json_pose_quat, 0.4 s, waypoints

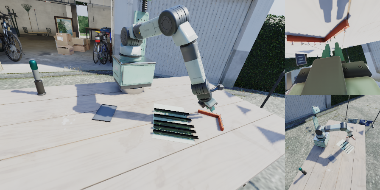R 475 317 64, -1 72 -70, -100 5 6, 17. Camera 861 -373 451, -77 43 -47, 43 90 11
{"arm": {"position": [0.475, 0.317, 0.064], "rotation": [0.262, -0.628, 0.674, 0.287], "gripper": 0.017}}

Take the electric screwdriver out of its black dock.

{"arm": {"position": [0.496, 0.316, 0.066], "rotation": [0.085, -0.651, 0.748, 0.102]}}
